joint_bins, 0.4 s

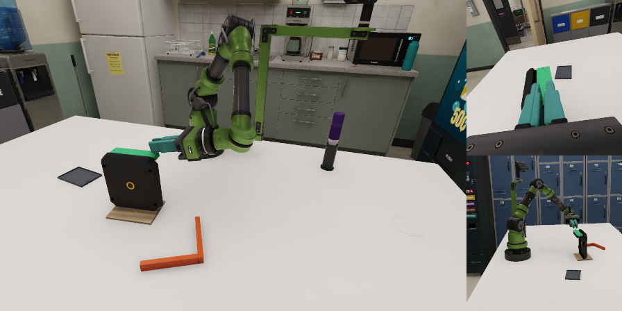R joints -53 38 -25 104 -86 108 -76, 371 22 190, 9 -98 -20, -100 -9 -1, 9. Camera 877 353 468, -86 -22 -47, -26 96 3

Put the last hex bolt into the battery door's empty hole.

131 124 133 128 122 135 124 62
